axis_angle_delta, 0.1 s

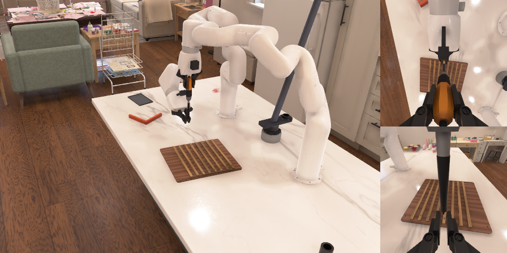R 409 -166 893, 0 91 -41, 100 0 0, 11. L 409 -142 1087, 1 -1 -100, -100 0 -1, 27. Camera 1141 1253 1740, -41 -77 -49, -89 46 2

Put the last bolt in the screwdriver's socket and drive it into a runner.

right position: 0.0 -1.8 -0.1; rotation: 0.38 -0.11 -0.92 0.1; gripper: 1.1
left position: 0.0 0.0 0.1; gripper: 0.1
